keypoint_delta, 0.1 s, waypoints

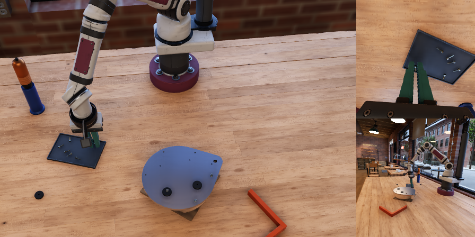R -244 931 681, -1 99 14, -100 0 -8, 6. Camera 954, 0 77 64, 100 0 0

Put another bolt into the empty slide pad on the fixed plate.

R509468489505499503496499502
